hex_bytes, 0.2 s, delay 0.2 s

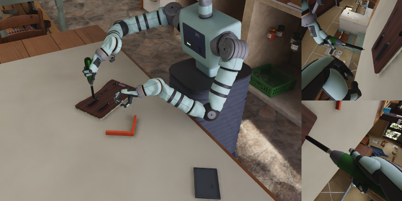R -328 777 1270, -88 48 9, 0 18 -98, 0, tips 57 79 66, 17 28 69, 4 21 56. L -152 908 1192, -54 78 -32, 84 47 -27, 4, tips 15 -27 90, 15 -52 91, 5 -36 62. Base. Camera 1003, 0 59 80, 100 0 0

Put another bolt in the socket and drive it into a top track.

83C7F08C37C880C7DAFFF8008008008008008008008008007DD7BE88B71C9166C7F3C800800800800800800800800800800800800
